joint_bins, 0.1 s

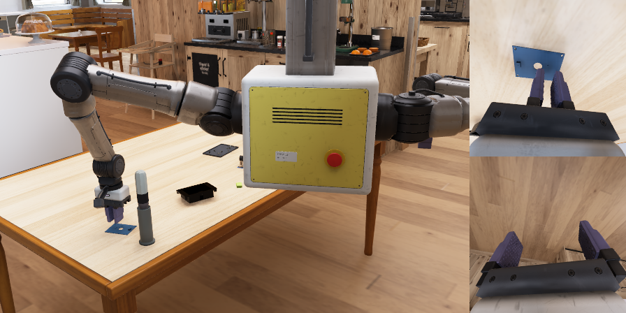R joints 91 68 -91 121 90 -89 143, 431 -329 228, 0 0 -100, 100 0 0, 94. L joints 37 115 -102 117 79 -26 0, 101 603 39, 0 0 -100, 11 99 0, 15. Torso joints 307. Base. Camera -1161 -83 733, 91 21 -34, 22 -98 -3

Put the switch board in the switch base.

128 128 128 128 128 128 128 255 130 129 127 137 113 125 144 40 128 128 128 128
